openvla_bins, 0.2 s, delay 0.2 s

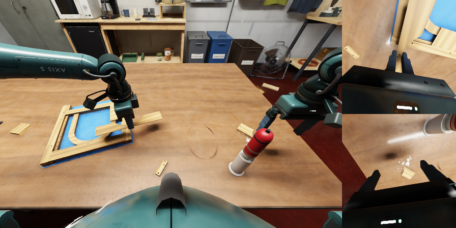R 340 52 396, -1 72 69, -100 -1 -1, 110. L -150 35 469, 0 72 70, -35 -65 67, 15. Base. Head 0 44. Camera 425, 0 -72 -69

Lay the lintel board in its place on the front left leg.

128 128 128 128 128 128 255 96 131 121 129 129 130 23 128 128 128 128 128
